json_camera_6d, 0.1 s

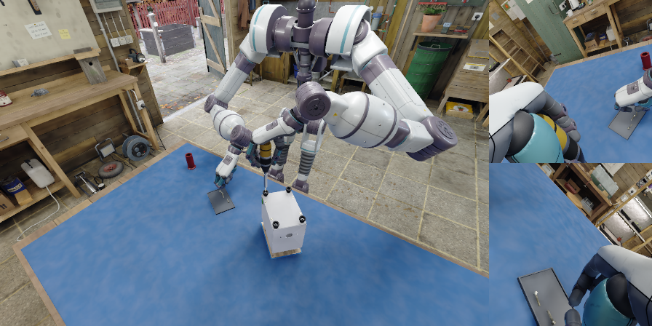R -98 105 1092, -17 73 66, -57 47 -67, 0, tips 24 45 133, 27 72 135, 9 54 92. L 71 -8 771, 2 77 64, 100 -2 -1, 27, tips 21 -32 153, 34 -77 155, 9 -82 155. Base. Camera 843, -5 -77 -64
{"right": {"position": [-0.098, 0.105, 1.092], "rotation": [0.801, 0.492, -0.340, -0.574, 0.474, -0.668], "gripper": 0.000, "thumb": [0.024, 0.045, 0.133], "index": [0.027, 0.072, 0.135], "middle": [0.009, 0.054, 0.092]}, "left": {"position": [0.071, -0.008, 0.771], "rotation": [-0.010, -0.639, 0.769, 1.000, -0.024, -0.007], "gripper": 0.027, "thumb": [0.021, -0.032, 0.153], "index": [0.034, -0.077, 0.155], "middle": [0.009, -0.082, 0.155]}, "base": [0.000, 0.000, 0.000]}

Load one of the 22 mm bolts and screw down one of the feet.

{"right": {"position": [-0.115, 0.109, 1.104], "rotation": [0.756, 0.462, -0.463, -0.653, 0.488, -0.579], "gripper": 0.001, "thumb": [0.024, 0.045, 0.134], "index": [0.027, 0.072, 0.135], "middle": [0.009, 0.054, 0.092]}, "left": {"position": [0.071, -0.009, 0.771], "rotation": [-0.010, -0.639, 0.769, 1.000, -0.025, -0.007], "gripper": 0.012, "thumb": [0.023, -0.062, 0.143], "index": [0.032, -0.066, 0.151], "middle": [0.008, -0.063, 0.147]}, "base": [0.000, 0.000, 0.000]}
